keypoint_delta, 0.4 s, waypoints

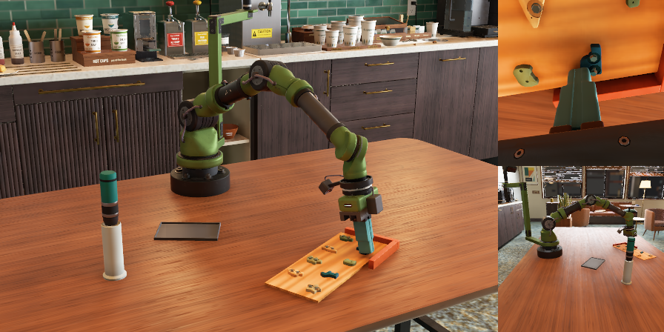R 249 577 1255, 17 98 -12, 59 0 81, 0. Camera 605, 0 30 95, 100 0 0

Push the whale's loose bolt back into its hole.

R501500502497500496502500504
